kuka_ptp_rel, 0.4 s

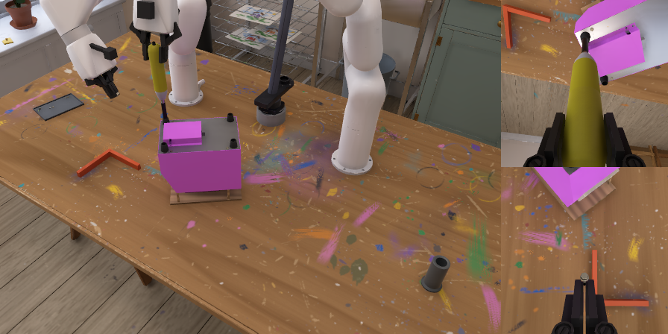R joints -43 -20 29 135 42 78 -121, 425 -277 243, 0 54 -84, 100 0 0, 2. L joints 59 12 -1 76 -15 87 -107, 406 -99 402, 27 7 -96, -26 97 0, 33. Camera 1132 648 928, -63 -41 -66, -55 84 1

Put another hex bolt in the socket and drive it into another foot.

R: GRIP(0.0)
L: PTP_REL {A1 -0.04, A2 -0.77, A3 0.04, A4 1.29, A5 -0.03, A6 -0.51, A7 0.13}
L: GRIP(0.0)
